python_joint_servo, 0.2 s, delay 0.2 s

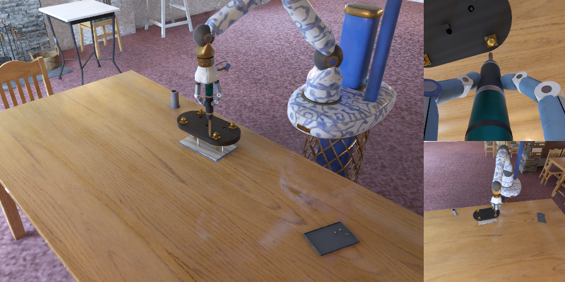R joints 40 31 17 92 -9 61 -69, 484 -223 273, -5 4 -100, 66 75 0, 22, tips 0 -26 145, 15 7 145, -12 6 145. Torso joints 596. Base. Camera 1382 713 933, -59 -60 -54, -72 70 0
arm.servo_j([0.706, 0.549, 0.298, 1.609, -0.161, 1.072, -1.210])
arm.gripper.move(0.022)
arm.move_thumb(0.000, -0.026, 0.145)
arm.move_index(0.015, 0.007, 0.145)
arm.move_middle(-0.012, 0.006, 0.145)
torso.move(0.596)
base.move(0.000, 0.000, 0.000)

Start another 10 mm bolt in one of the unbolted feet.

arm.servo_j([0.820, 0.643, 0.263, 1.414, -0.172, 1.168, -1.376])
arm.gripper.move(0.007)
arm.move_thumb(-0.002, 0.007, 0.127)
arm.move_index(-0.012, -0.013, 0.122)
arm.move_middle(0.015, -0.017, 0.120)
